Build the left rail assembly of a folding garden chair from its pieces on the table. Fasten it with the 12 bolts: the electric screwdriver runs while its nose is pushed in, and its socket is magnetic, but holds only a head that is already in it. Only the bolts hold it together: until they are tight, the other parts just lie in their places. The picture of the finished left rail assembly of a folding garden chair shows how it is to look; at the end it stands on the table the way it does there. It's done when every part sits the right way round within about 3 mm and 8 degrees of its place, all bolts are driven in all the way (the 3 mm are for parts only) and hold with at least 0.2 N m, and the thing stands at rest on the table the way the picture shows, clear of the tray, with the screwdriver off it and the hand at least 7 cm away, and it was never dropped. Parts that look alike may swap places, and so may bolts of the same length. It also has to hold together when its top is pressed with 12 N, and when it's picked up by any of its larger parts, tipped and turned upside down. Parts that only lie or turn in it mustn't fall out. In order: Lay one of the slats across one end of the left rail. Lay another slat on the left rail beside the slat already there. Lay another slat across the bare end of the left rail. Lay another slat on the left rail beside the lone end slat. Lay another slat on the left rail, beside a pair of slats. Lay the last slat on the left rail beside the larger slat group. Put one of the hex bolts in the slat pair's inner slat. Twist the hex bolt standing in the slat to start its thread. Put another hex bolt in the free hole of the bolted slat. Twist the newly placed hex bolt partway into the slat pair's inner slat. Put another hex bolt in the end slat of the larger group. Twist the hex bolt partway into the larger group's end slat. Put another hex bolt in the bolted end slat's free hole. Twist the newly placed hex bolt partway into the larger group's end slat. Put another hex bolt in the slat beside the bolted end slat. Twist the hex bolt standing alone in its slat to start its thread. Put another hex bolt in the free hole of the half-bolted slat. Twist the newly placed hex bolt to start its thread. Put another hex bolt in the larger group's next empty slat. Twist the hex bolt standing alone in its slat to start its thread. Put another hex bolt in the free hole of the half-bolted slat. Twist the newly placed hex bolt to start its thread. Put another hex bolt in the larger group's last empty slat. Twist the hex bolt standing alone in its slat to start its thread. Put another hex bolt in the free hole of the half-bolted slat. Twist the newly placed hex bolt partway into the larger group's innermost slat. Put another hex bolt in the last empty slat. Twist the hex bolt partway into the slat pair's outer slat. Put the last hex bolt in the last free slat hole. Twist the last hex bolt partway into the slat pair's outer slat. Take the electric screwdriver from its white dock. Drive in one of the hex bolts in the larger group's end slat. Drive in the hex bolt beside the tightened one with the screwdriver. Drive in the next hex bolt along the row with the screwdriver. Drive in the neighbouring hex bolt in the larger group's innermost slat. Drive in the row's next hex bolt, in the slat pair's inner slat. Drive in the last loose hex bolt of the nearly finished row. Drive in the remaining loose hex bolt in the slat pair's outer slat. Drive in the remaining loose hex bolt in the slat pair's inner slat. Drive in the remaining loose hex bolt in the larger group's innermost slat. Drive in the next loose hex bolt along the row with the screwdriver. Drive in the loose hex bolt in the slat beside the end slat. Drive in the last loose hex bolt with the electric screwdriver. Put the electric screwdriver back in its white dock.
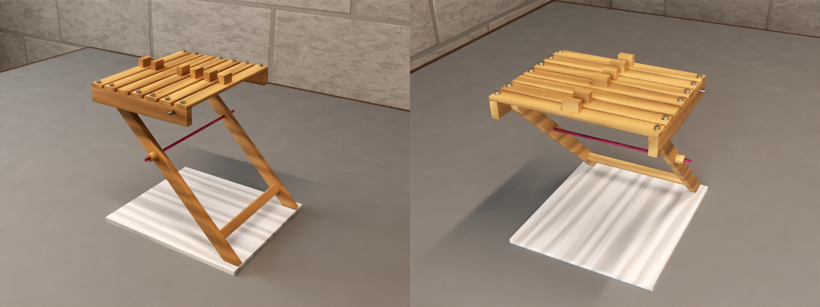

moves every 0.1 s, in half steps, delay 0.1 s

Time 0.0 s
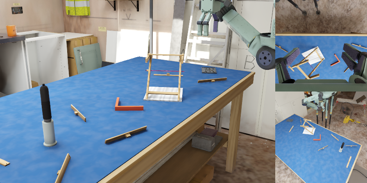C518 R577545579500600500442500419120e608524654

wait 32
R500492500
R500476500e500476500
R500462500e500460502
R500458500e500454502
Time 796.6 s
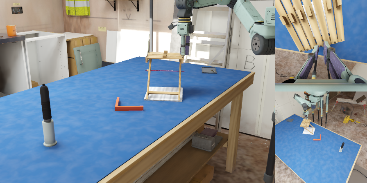C518 R560576644501600498542501591012e636512692

hold
R500498500500490498500
R500498502500476498500
R500498502500460498500
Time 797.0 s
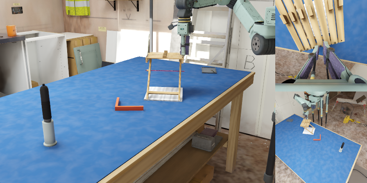C518 R560576644502600498534501594012e635513693

R500498504500442500500
R500500504500432500500
R500500504500430500500
R498500504500430500500
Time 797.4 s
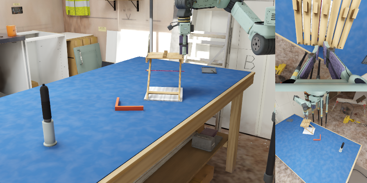C518 R560576644503600499495501600012e633517695

R498500504500430500500
R498502504500430500500
R498502504500430498500
R496500502500430500500
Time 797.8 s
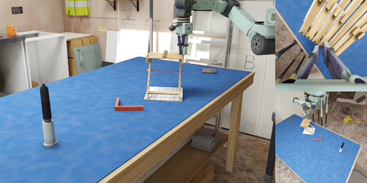C518 R560576645503600501442502581012e629526699

R496500500500428500500
R498500502502428500500
R498500502502428500500
R496500500500430500500
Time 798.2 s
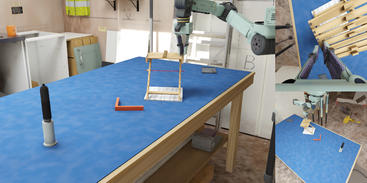C518 R559576645502600502409501540012e626532700

R496500500500430500500
R496502500500430500500
R496502500500430500500
R496500500500442500500
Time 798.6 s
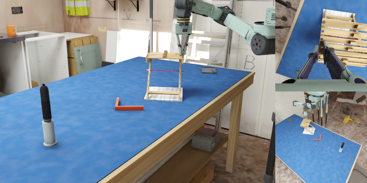C518 R558576645501600503400501491012e624538701

R498500500500462500488
R500500500500482500500
R500500500
hold
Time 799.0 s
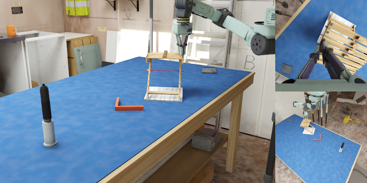C518 R558576645500600503404501473006e623540701

hold
R500502500
R500504500
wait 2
R502504500500522500500
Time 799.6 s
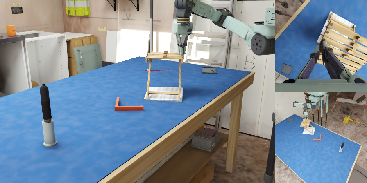C518 R558576645500600503404501473006e623540701

R502504500500556500500
R504504500500582500500
R504504500500590498500
R504504498500590500500
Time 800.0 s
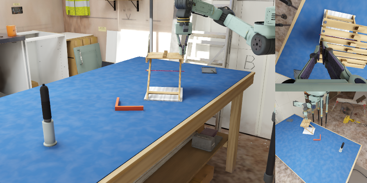C518 R559576646502600503401501514006e625535701

R504504498500590500500
R502504498500590500500
R502504496500590500500
R500504496500590500500
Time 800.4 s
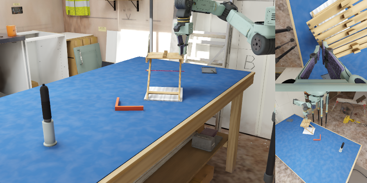C518 R560576645504600501429502571006e629527699

R500504496500592500500
R500504496500590500500
R498504496502590502500
R498506496502592502500
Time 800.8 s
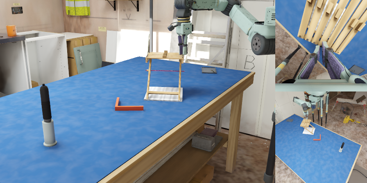C518 R560576644504600499479502598006e631521697

R496506496500592502500
R498504498500570500500
R498506500500534500500
hold
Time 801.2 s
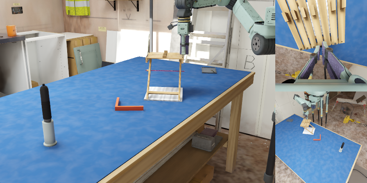C518 R560576643503600498537501593005e635513693

hold
hold
Re502494496
hold
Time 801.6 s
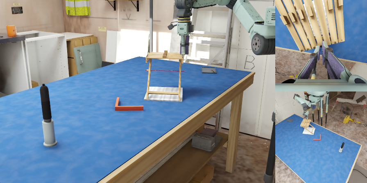C518 R560576643503600497540501591005e635512692

hold
R498506502500500500514
R498504502500500500506
hold
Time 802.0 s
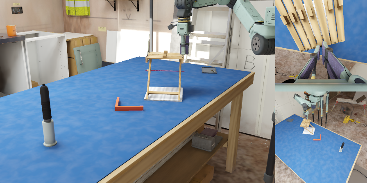C518 R560576643503600497540501591007e636512692

R500502500
R502500500500498500500
R500498500502486500500
R500496500502472500500
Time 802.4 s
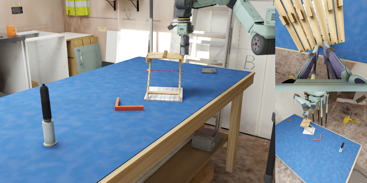C518 R560576644503600497540501592012e636512692

R500498502500452502500
R502500504500436500500
R500500504500430500500
R500500502500430500500
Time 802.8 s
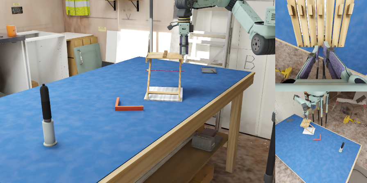C518 R560576644503600499509501600012e634516694

R498500502500430500500
R498502504500428500500
R498500504500430500500
R498500504500430500500
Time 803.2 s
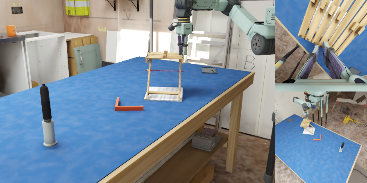C518 R560576645503600500458501591012e631523698

R498500502500430500500
R498500500500430500500
R498502500502430500500
R496502502502428500500
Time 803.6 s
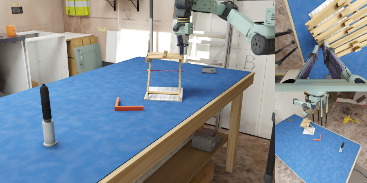C518 R559576645502600501419501559012e628530700

R496500502500428500500
R496500500500430500500
R496500500500432500500
R498500500500436500500
